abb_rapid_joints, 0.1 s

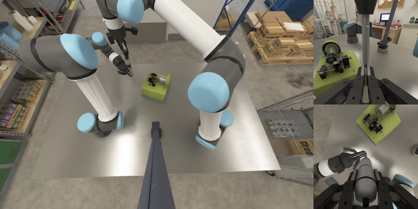R joints 48 26 50 76 90 -68, 404 163 403, 0 0 -100, -90 -43 0, 34. L joints -6 21 100 48 53 10, 420 180 205, -69 -68 -23, -70 71 0, 3. Camera -102 -2 840, 39 -1 -92, -3 -100 0
T_ROB_R: MoveAbsJ [48.1,25.7,49.9,75.6,90.2,-67.6], vmax, fine, tool0;
T_ROB_R: g_MoveTo 33.8;
T_ROB_L: MoveAbsJ [-6.4,21.1,100.3,48.1,53.0,10.3], vmax, fine, tool0;
T_ROB_L: g_MoveTo 2.6;

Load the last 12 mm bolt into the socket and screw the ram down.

T_ROB_R: MoveAbsJ [48.1,25.7,49.8,75.4,90.0,-67.6], vmax, fine, tool0;
T_ROB_R: g_MoveTo 24.0;
T_ROB_L: g_MoveTo 13.6;
